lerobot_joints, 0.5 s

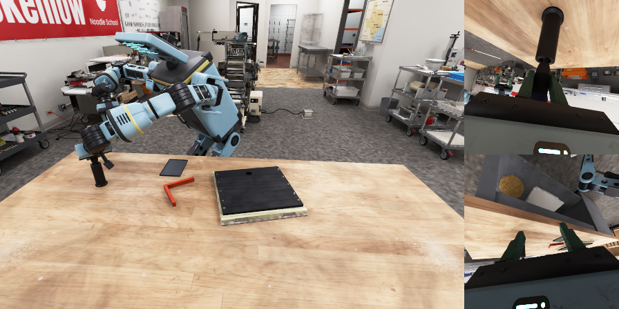R joints -39 116 62 121 -60 47 132, 438 -180 114, 0 62 -79, -100 0 0, 70. L joints -41 144 48 64 -6 64 83, 639 206 139, 0 -78 -63, 100 0 0, 29. Torso joints 334. Base. Camera 772 1197 594, -58 -66 -47, -75 66 1
{"right_j1.pos": -39.0, "right_j2.pos": 116.5, "right_j3.pos": 62.1, "right_j4.pos": 121.3, "right_j5.pos": -60.0, "right_j6.pos": 47.3, "right_j7.pos": 131.7, "right_grip.pos": 63, "left_j1.pos": -41.5, "left_j2.pos": 144.2, "left_j3.pos": 48.2, "left_j4.pos": 63.6, "left_j5.pos": -6.5, "left_j6.pos": 63.9, "left_j7.pos": 83.3, "left_grip.pos": 27, "t1.pos": 334.1, "forward.pos": 0.0, "left.pos": 0.0, "turn_left.pos": 0.0}

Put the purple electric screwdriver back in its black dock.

{"right_j1.pos": -39.0, "right_j2.pos": 116.6, "right_j3.pos": 62.1, "right_j4.pos": 121.2, "right_j5.pos": -60.0, "right_j6.pos": 47.2, "right_j7.pos": 131.7, "right_grip.pos": 63, "left_j1.pos": -42.6, "left_j2.pos": 143.9, "left_j3.pos": 48.1, "left_j4.pos": 63.2, "left_j5.pos": -6.3, "left_j6.pos": 63.8, "left_j7.pos": 82.0, "left_grip.pos": 0, "t1.pos": 334.2, "forward.pos": 0.0, "left.pos": 0.1, "turn_left.pos": 0.0}
